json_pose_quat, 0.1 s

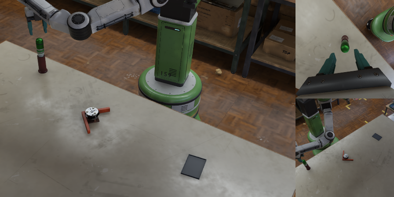R 487 -531 240, 1 -1 -100, -70 71 -1, 58. Base. Camera 2048 590 1349, -74 -25 -63, -36 93 5
{"arm": {"position": [0.487, -0.531, 0.240], "rotation": [0.003, -0.380, 0.925, -0.004], "gripper": 0.058}, "base": [0.000, 0.000, 0.000]}

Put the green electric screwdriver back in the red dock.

{"arm": {"position": [0.487, -0.531, 0.241]}}
